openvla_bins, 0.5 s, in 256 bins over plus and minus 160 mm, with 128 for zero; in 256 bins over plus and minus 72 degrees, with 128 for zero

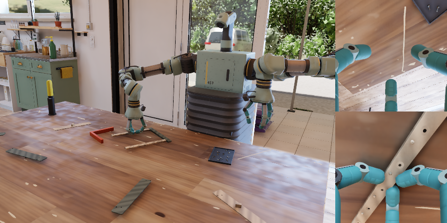R -176 116 1437, -2 96 29, 54 26 -80, 15, tips 0 -17 132, 11 9 130, -11 9 130. L 379 45 1135, -3 96 29, -85 -18 50, 60, tips 0 38 147, 33 -19 147, -33 -19 147. Base. Camera 536, 3 -96 -29

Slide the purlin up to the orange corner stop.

103 119 156 128 122 126 0 128 128 128 128 128 128 128 128 128 128 128 128 128 128 128 108 128 128 128 128 128 128 128 128 128 128 128 128
